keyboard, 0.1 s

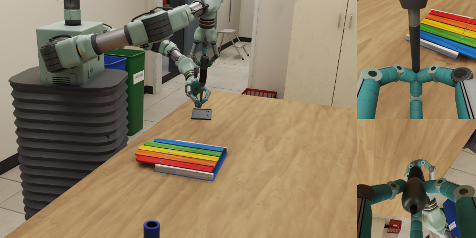R 109 339 1624, -1 98 22, -83 -13 54, 28, tips 0 -25 144, 18 9 143, -18 10 143. L 107 528 1668, 22 48 -85, -81 -39 -43, 0, tips 0 7 133, 7 -4 133, -7 -4 133. Base. Camera 1421, 1 34 94, 100 -2 0

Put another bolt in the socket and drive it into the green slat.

R> e4 j1 x15 L> index -1 0 -1 middle 0 0 -1
